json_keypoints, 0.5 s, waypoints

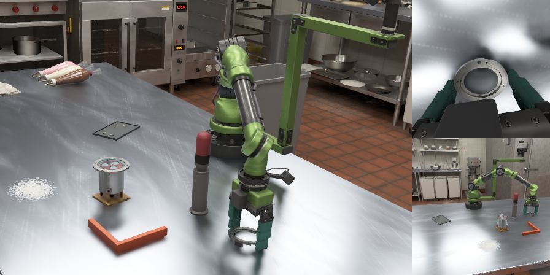R 300 450 16, 0 0 -100, -6 -100 0, 94. Camera 1037 1230 657, -57 -74 -36, -81 59 6
{"arm": {"points": [299.8, 450.7, 136.2, 303.6, 507.1, 15.9, 296.9, 393.3, 16.4]}}

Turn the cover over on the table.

{"arm": {"points": [291.8, 450.5, 182.3, 280.5, 506.1, 62.2, 304.4, 394.7, 62.4]}}
